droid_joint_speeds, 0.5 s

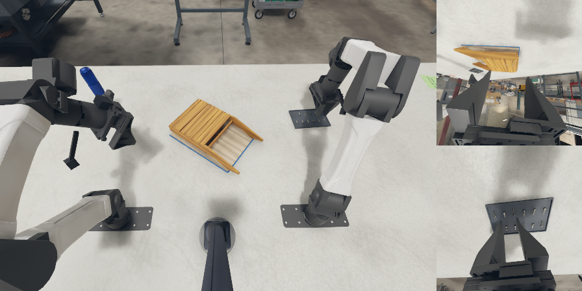R joints -15 34 75 69 89 -25, 429 -415 812, 3 1 -100, -17 99 1, 28. L joints -5 -37 121 68 59 -47, 247 256 941, 45 -48 -75, 76 65 4, 70. Camera -90 -1 1392, 55 -1 -84, -2 -100 0

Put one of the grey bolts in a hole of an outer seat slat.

[-0.01, 0.00, 0.16, -0.24, 0.00, 0.02, 0.63, 0.00, 0.00, 0.00, 0.00, 0.00, 0.00, 0.07]
